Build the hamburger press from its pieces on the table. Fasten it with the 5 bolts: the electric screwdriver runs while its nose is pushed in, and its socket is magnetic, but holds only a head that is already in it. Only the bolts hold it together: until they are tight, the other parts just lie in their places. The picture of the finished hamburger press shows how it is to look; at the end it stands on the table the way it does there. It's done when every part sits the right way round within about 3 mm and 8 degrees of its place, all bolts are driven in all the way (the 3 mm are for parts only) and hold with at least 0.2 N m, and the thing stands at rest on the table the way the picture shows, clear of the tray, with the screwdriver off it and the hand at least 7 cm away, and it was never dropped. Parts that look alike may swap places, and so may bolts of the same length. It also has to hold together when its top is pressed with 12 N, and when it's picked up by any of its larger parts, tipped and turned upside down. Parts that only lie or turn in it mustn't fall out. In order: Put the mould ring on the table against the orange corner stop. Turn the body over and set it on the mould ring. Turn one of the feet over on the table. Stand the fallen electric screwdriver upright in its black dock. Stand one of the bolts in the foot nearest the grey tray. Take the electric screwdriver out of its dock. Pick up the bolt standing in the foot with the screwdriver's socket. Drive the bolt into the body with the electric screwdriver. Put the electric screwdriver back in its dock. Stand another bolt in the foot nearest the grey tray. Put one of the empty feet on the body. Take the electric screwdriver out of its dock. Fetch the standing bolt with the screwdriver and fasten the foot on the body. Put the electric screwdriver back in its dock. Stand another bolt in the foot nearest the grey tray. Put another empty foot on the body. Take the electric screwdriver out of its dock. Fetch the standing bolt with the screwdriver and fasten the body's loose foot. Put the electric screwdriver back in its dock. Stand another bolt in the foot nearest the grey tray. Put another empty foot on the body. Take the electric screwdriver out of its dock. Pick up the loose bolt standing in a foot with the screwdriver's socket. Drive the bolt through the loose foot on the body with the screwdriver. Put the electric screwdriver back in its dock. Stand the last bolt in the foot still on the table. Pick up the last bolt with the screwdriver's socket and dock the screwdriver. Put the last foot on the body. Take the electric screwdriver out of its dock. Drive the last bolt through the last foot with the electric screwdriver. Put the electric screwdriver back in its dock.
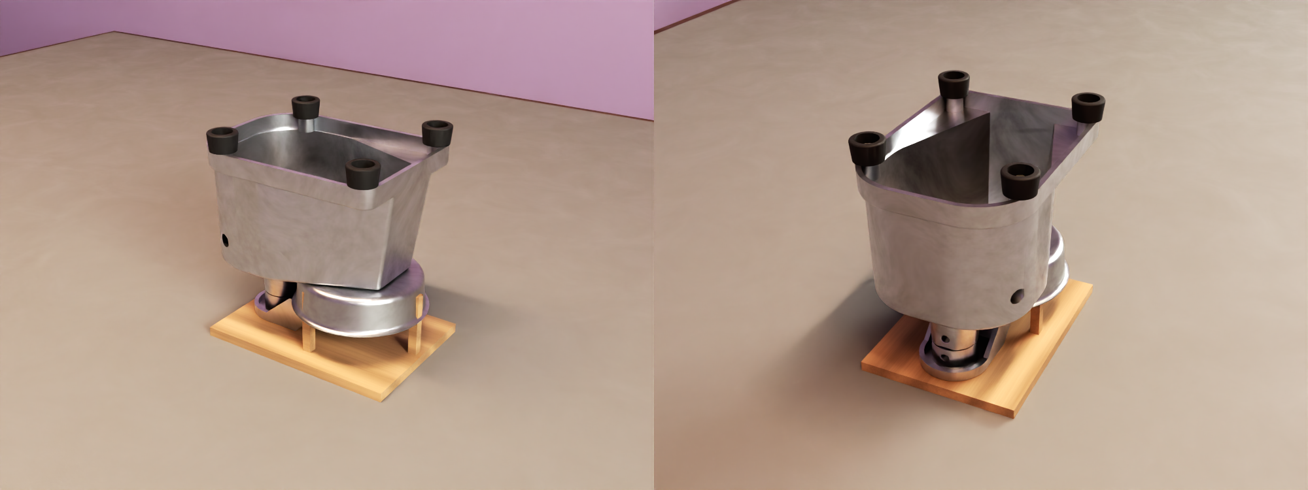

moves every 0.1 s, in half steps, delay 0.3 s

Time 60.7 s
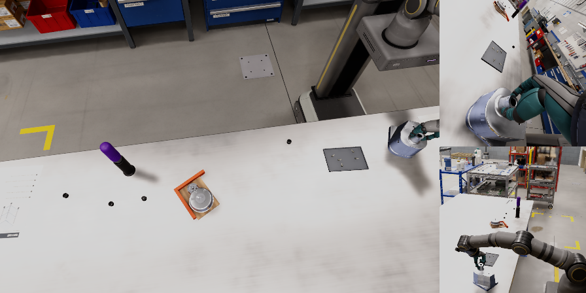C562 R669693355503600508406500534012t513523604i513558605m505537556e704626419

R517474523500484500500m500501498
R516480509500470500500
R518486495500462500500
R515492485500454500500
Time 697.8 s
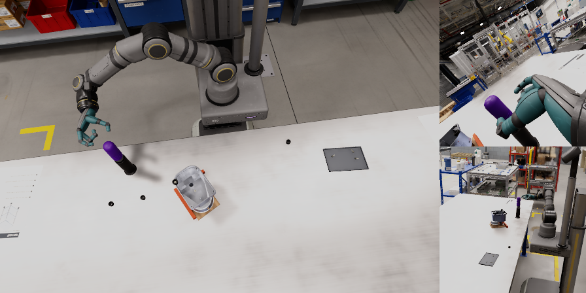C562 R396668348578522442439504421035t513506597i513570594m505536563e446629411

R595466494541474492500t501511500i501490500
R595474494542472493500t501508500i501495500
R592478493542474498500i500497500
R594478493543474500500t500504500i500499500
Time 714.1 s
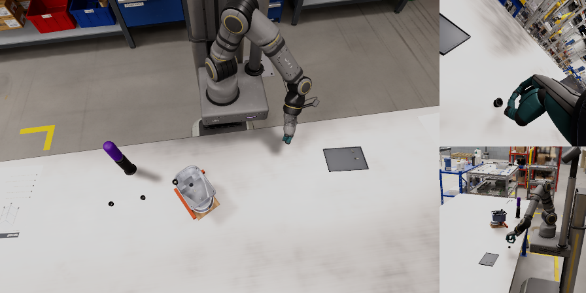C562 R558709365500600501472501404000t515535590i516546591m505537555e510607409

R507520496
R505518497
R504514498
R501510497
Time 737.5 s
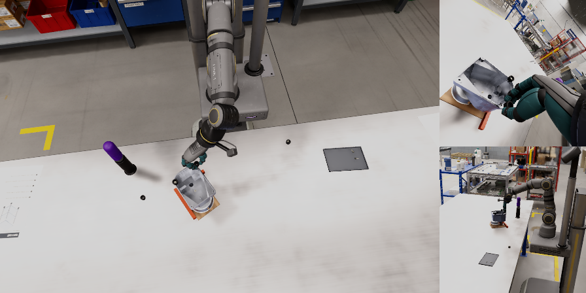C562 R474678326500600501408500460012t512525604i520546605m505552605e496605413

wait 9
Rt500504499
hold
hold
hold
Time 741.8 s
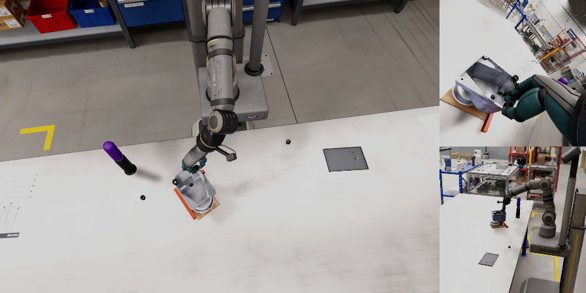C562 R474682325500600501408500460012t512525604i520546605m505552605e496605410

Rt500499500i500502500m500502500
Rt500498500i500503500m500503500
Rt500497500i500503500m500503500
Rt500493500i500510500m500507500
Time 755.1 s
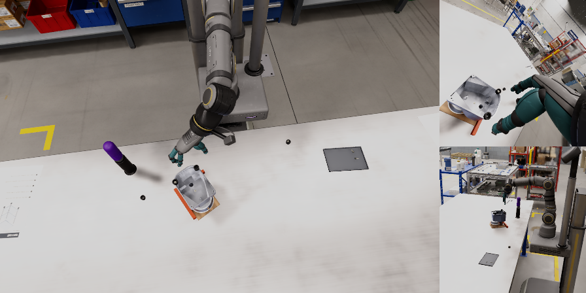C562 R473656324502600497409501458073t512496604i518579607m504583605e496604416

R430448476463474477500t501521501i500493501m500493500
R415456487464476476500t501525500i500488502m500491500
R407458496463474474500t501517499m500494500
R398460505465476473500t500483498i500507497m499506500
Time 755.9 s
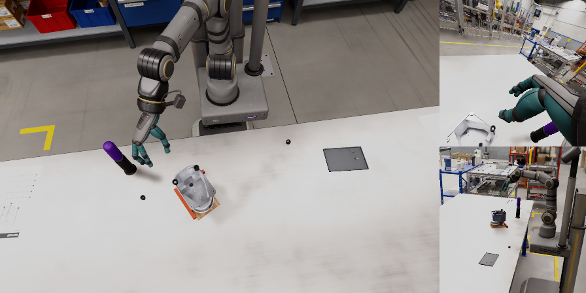C562 R454636317531589467424502435051t513512606i518574608m504577605e493604421

R378454539469474469500
R378456543469474469500
R383460545470474466500
R390466548472474465500
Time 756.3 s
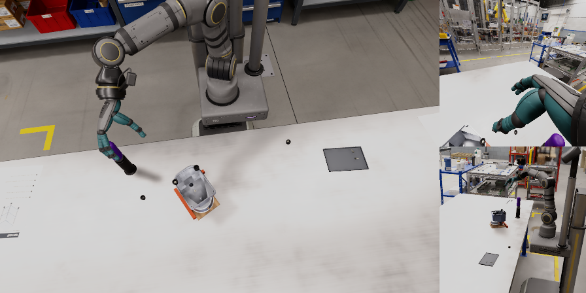C562 R436630321549576458433502426072t513497604i518581605m503582605e489605415

R396472552476472463500
R405484556477472462500
R415502557479472461500
R429540554482476462500
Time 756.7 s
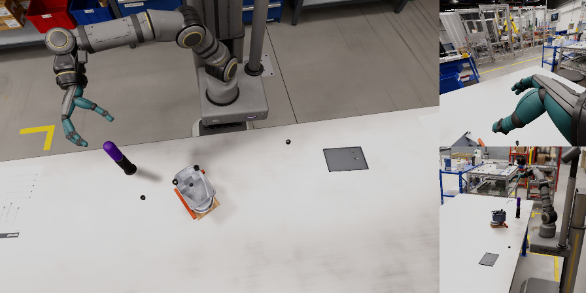C562 R418623328567559455444501417072t513497604i518581605m503582605e474612402

R446576547483478464500
R464610535487484473500
R480628522491488480500
R494636510
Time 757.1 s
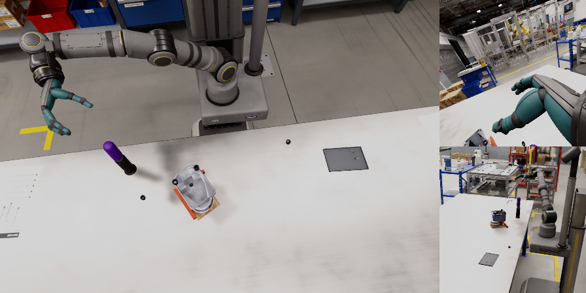C562 R405624337583540461457501410072t513497604i518581605m503582605e451628401

R501638502
R504638498
R504638498
R504628498
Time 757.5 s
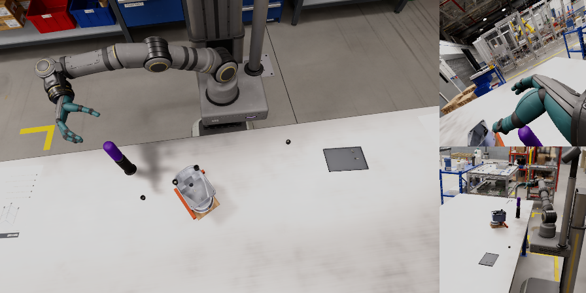C562 R401643341589528464463501407072t513497604i518581605m503582605e446634401

R504616498
R504594498
R502574499
R500548500
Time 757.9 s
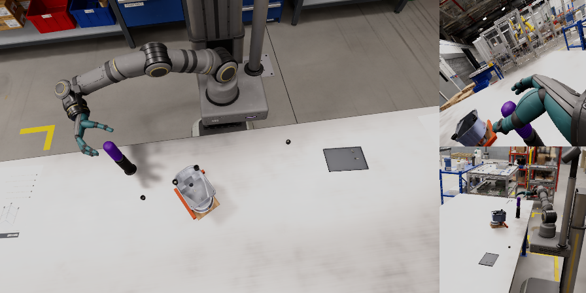C562 R402665341589528465463501407072t513497604i518581605m503582605e445637399

hold
hold
hold
hold
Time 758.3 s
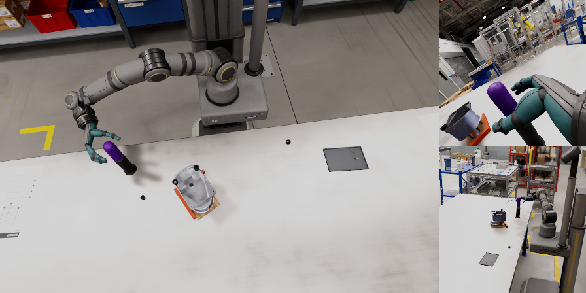C562 R402676341589528465463501407072t513497604i518581605m503582605e443641398

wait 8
R504502498
R510506497499500503500
R519512494
R527518492498500505500
R533522489499500507500
R536526487499500507500
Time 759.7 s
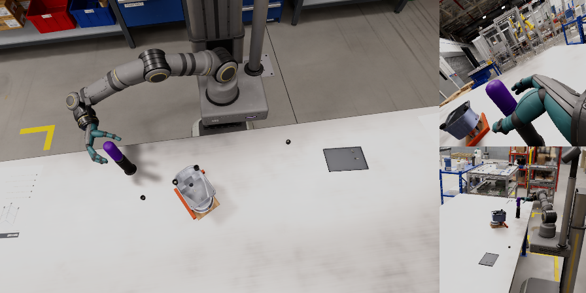C562 R402677341589529465463501407072t513497604i518581605m503582605e443641397

R538524486499500507500e524480480
R538516486
R534508486t500506500i500495500m500495500
R527502487
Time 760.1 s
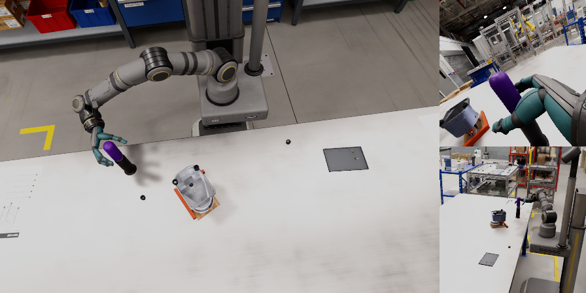C562 R407680339588531465463499407072t513497604i518581605m503582605e446638396

R520500491i500495500m500495500
Rt500509501i500495501
Rt499501500i500499500
hold
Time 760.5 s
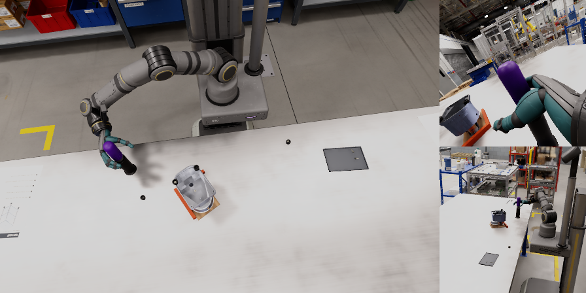C562 R412683337588533464463498407064t513501604i518578605m503578605e449635393

hold
Rt500498500
Ri500501500
Rt500506500m500495500
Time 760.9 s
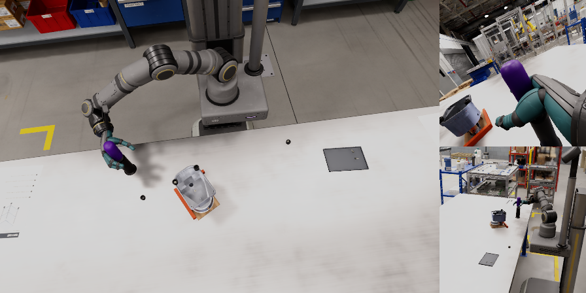C562 R414683337588533465463498407058t513505605i518575606m503576605e450634393

Rt500505500
Rt500505500m500495500
Rt500505500m500495500
Rm500495500
Rt500504500m500495500
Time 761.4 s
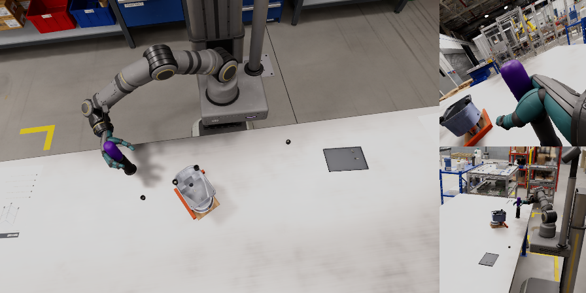C562 R414683337588533465463498407054t513507604i518576605m503572605e450634393

Rt500504500m500495500
Rt500504500m500495500
Rm500495500
Rt500503500m500495500
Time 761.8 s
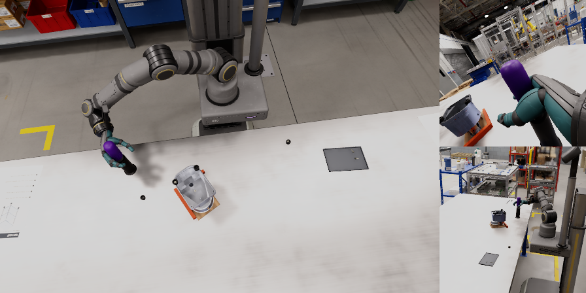C562 R414683337588533465463498407047t513512604i518576605m503566605e450634393

Rt500503500m500495500
Rt500503500m500495500
Rt500503500m500495500
Rt500503500m500495500
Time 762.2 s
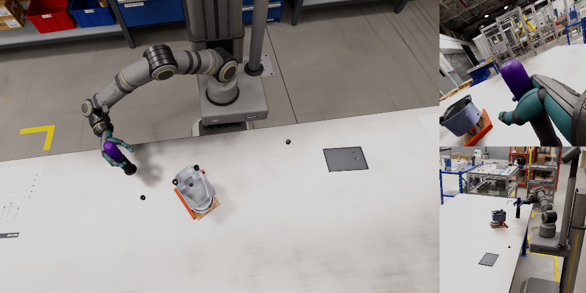C562 R414683337588533465463498407040t513515604i518576605m503560605e450634393

Rt500504500m500495500
Rm500495500
Rt500504500m500494500
Rt500504500m500494500
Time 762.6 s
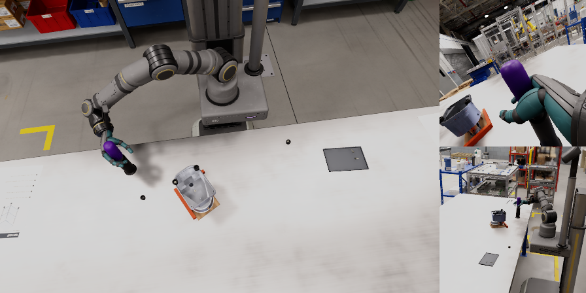C562 R414683337588533465463498407034t513519605i518576605m504554605e450634393

Rt500504500m500497500
Rt500504500m500501500
hold
Rt499504500
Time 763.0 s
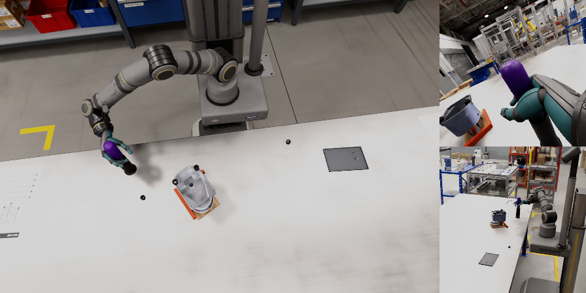C562 R414683337588533465463498407027t513523605i518576605m503548606e450634393

Rt499504500
Rt500504500
Rt500504500
Rt500504500
Rt500504500
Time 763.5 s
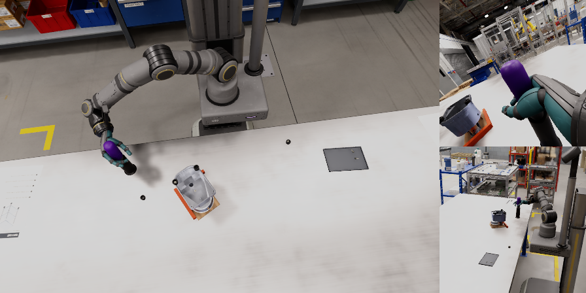C562 R414683337588533465463498407023t513528605i518576605m503550606e450634393

Rt500504500
Rt500504500
Rt500501499i500499500m500498499
Rt500504498i500496501m500497499
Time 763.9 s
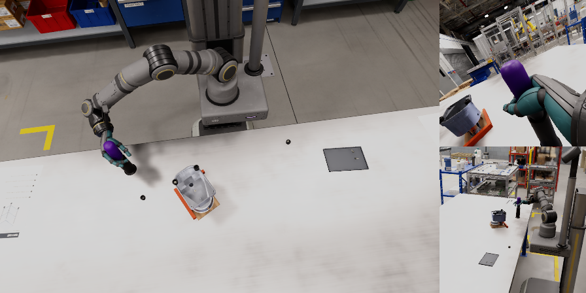C562 R414683337588533465463498407018t513532605i518576605m503550606e450634393

Rt501507496i500493500m500496498
Rt501508497i500493500
Rt501505498m500497499
Rt500503499
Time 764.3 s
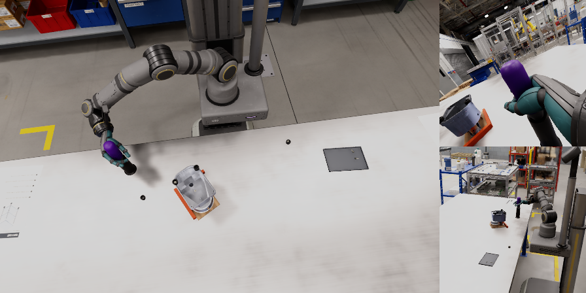C562 R414683337588533465463498407012t513537603i518574606m503548605e450634393

Rt500503499i500498500m500497499
Rm500497499
Rm500497499
R500498500t500503499
hold
Rt500504499i500499500m500497500
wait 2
Rm501496499
Rt500505498m501496498
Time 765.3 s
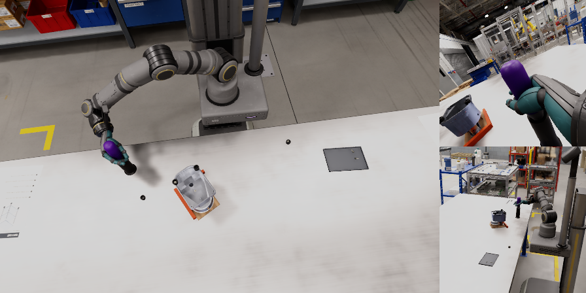C562 R414683337588533465463498407002t514542602i518568606m503545604e450634393

hold
hold
Rm500497499
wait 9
R502496499t500506498i500499500
R502482499i500498500
R502462499
R502432499
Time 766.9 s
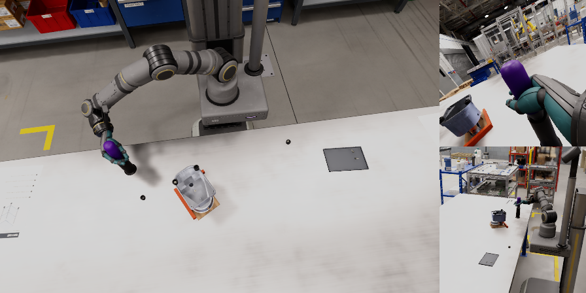C562 R414683337588532465463498407002t514541602i517567606m504545605e450634393

R502410499m500496498
R500396500t500507497
R501390502
R500394500
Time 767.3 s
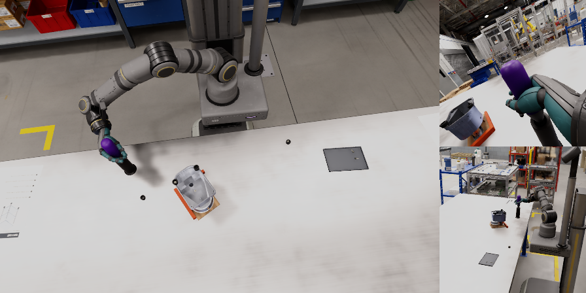C562 R414677337588532465463498407002t514541602i517566606m504545605e451632394

R502406499t500506498
R501434497
R501462497
hold
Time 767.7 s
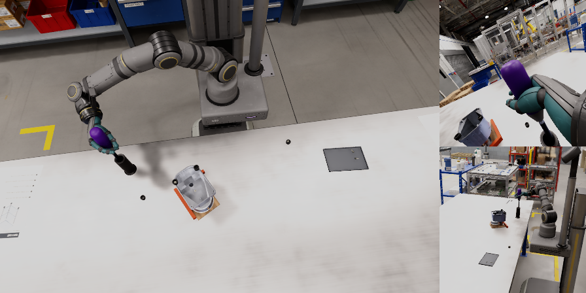C562 R414660337588533465463498407001t514542602i517566606m503545604e455626397

hold
Rm500497499
hold
hold
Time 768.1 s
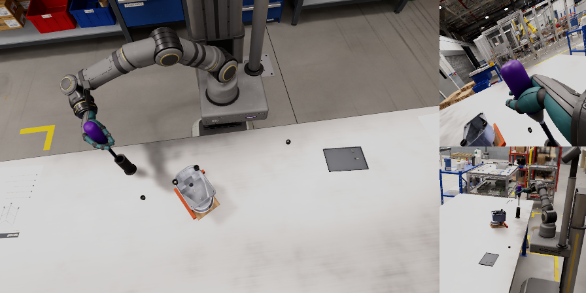C562 R414654336588532464463498407002t513541603i517566606m503545604e456624398

R500492500
R500482500e501484497
R500464500e500468496
R502448499e500448496
R502436499e501434497
R502424499e500422500
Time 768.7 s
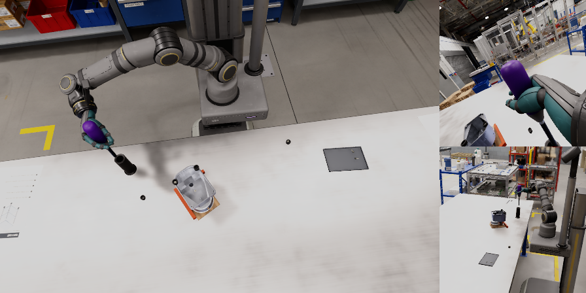C562 R414652336588532464463498407002t513541603i517566606m503545604e456624398

R500414500t500507497e499412498
R500406500e499404498
R500404500e498396496
R500406500e496390493
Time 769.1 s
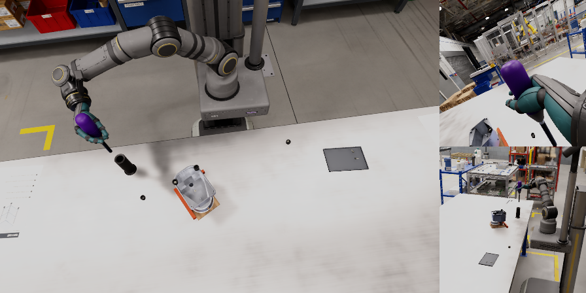C562 R414642336588532464463498407002t513541603i517566606m503545604e456615398

R500412500e493390492
R500422500e492390489
R499432498e491396487
R499448498e490408485
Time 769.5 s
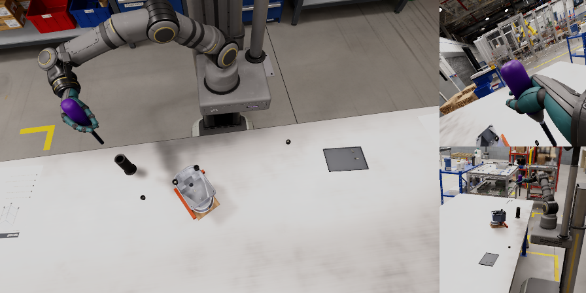C562 R414627336587533464462498407001t513542602i517566606m503545604e457604399

R499464498e490422485
Re491442487
Re492460489
hold
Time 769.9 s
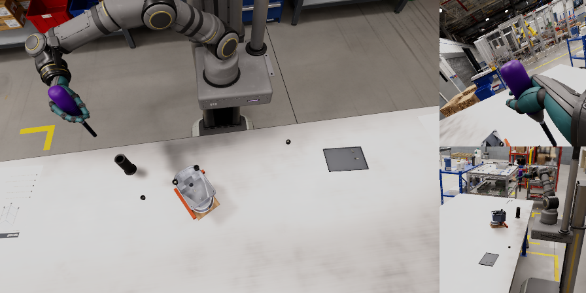C562 R414617336587533464462498407001t513542602i517566606m503545604e457594399

hold
hold
hold
hold
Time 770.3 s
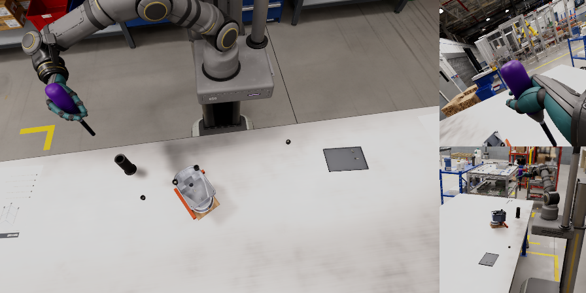C562 R414616336588532464463498407001t513542602i517566606m503545604e456587398

hold
B498504500
B495512500
B490523500
B485534500
B481544500
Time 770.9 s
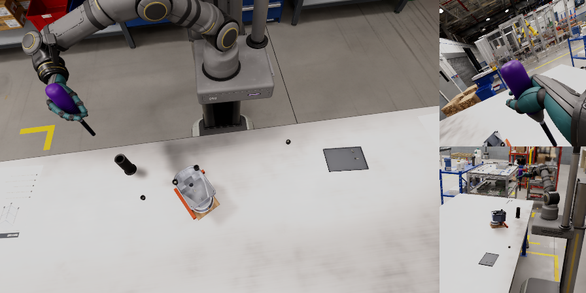C562 R414616337588532465463498407001t513542602i517566606m503545604e456587398

B478553500
B475559501
B472564501
B471566500
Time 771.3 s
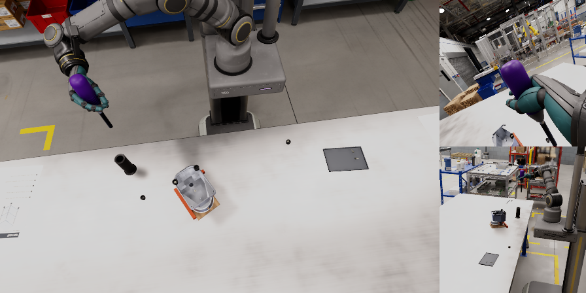C562 R428616344588532465463498407001t513542602i517566606m503545604e468586404

B471567500
B472566500
Rt500507497 B473564500
B475559500
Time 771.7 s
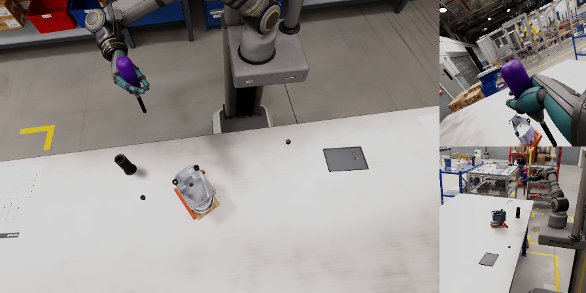C562 R452616357588532465463498407001t513542602i517566606m503545604e491587417

B477552500
B481543501
B485534500
B490523500
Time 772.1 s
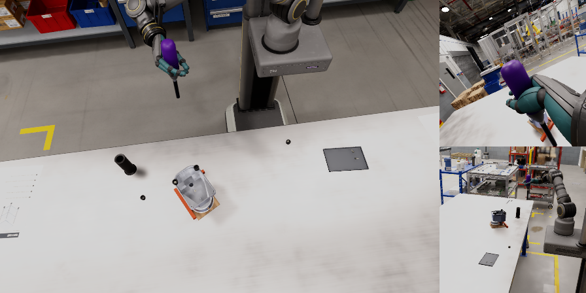C562 R476615370588532465463498407001t513542602i517566606m503545604e516587429

B495512500
hold
hold
hold
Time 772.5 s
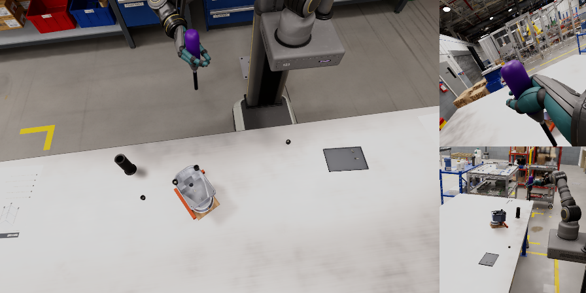C562 R488615376588532465463498407001t513542602i517566606m503545604e530586437

hold
hold
hold
hold
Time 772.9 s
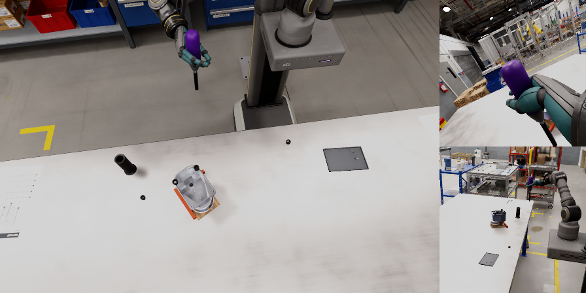C562 R488616376588532465463498407001t513542602i517566606m503545604e530587437

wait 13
Rm501496499
hold
R505496497
R519488492500496500500m500496498
R541486487500488500500
R569496481500478500500
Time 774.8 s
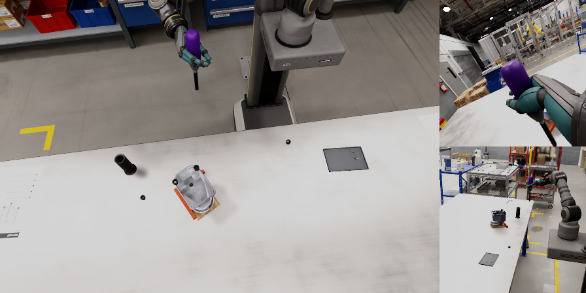C562 R488616376588532465463498407001t513542602i517566606m504545605e530587437

R591512478500470500500
R602528479500466500500
R604536482500464500500
R603542488502464499500
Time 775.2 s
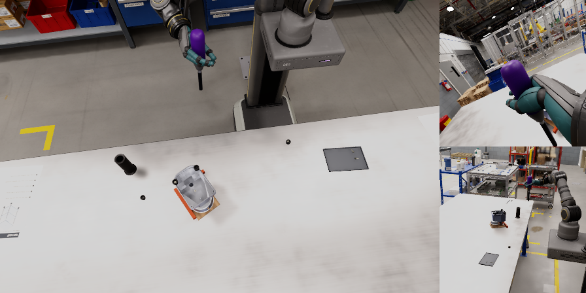C562 R493614375590532469468498405001t513542602i517566606m503544604e532585437

R600544491502462499500
R597546495502462499500
R594546497500462500500
R590546499500462500500
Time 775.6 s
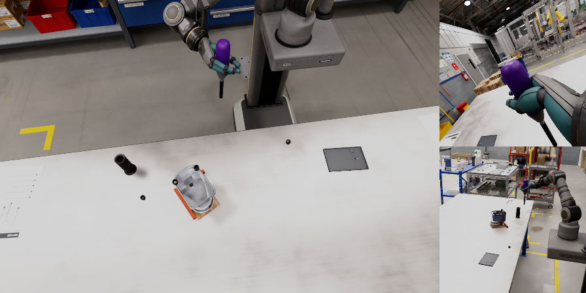C562 R509620372594531486486498401000t513542602i517566606m503544604e537583435

R586544499500462500500
R581546499502462499500
R580548500502462499500
R577550504502464499500e504514478
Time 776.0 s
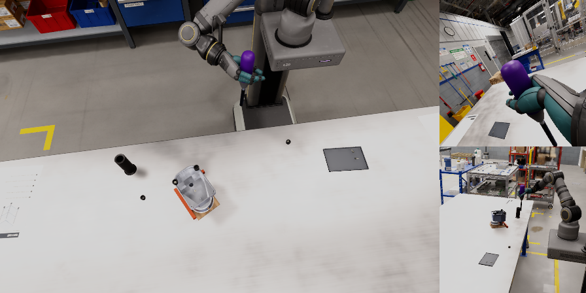C562 R525627372595530506507499400000t513542602i517566606m503544604e540583432

R574550506500464500500
R570552508500464500500
R566552505500462500500
R564554504500462500500e496530472
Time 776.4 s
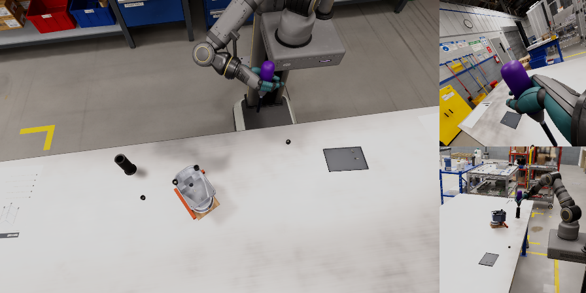C562 R538635373592529526527499404000t513542602i517566606m503544604e541585427

R560556502501462502500
R557558501501464502500
R556560502501464502500
R556562499502464499500
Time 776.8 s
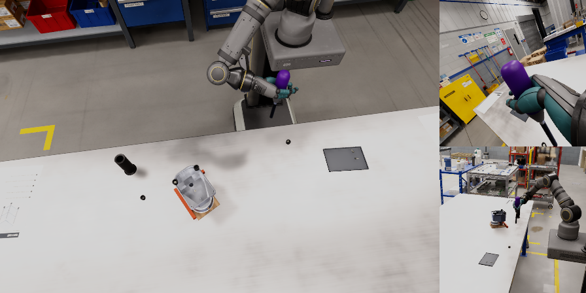C562 R548644374585528544546499411000t513542602i517566606m503544604e541589423

R554568498502464499500
R556574495502464499500
R553580489500466500500
R549582485500470500500
